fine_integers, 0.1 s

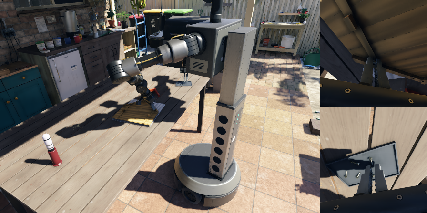R 425 -301 27, -16 27 -95, -86 -51 0, 7. L 341 260 41, -9 -35 -93, 96 -27 1, 6. Base. Camera -474 1141 767, 56 -65 -51, -78 -63 -4
42468,-30138,2716,-25698,14681,4068,740,34055,26031,4112,22954,17328,-4229,607,0,0,0

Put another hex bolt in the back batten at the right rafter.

42567,-30186,1880,-25635,14755,4087,870,33995,26143,3900,23444,16759,-4332,17,0,0,0
